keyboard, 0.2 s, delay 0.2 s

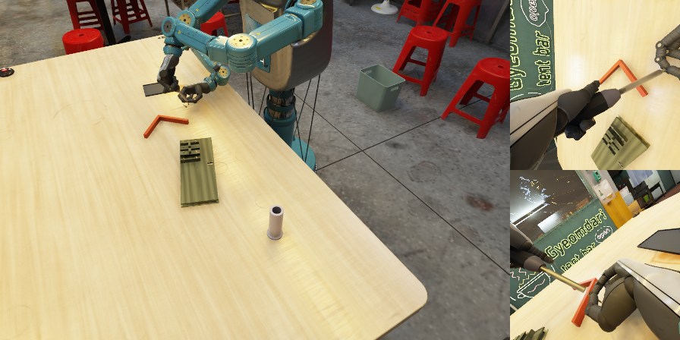R -276 784 1170, -16 20 -97, -98 4 17, 0, tips 18 39 106, 20 52 107, 7 45 63. L -271 667 1046, 47 75 -46, 88 -39 26, 0, tips 67 -96 78, 21 -32 72, 5 -29 60. Base. Camera 833, 0 71 71, 100 -1 0

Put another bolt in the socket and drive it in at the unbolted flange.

R> r1
